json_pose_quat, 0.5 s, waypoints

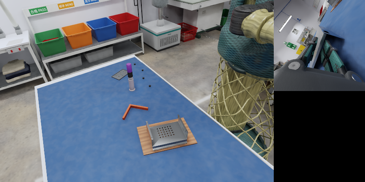R 749 -301 48, -17 -98 -8, -26 12 -96, 22. Base. Camera 956 -739 831, -79 -5 -61, 1 100 -9
{"arm": {"position": [0.749, -0.301, 0.048], "rotation": [0.152, 0.042, -0.732, 0.662], "gripper": 0.022}, "base": [0.000, 0.000, 0.000]}

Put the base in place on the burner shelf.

{"arm": {"position": [0.743, -0.343, 0.046], "rotation": [0.152, 0.041, -0.731, 0.664]}}
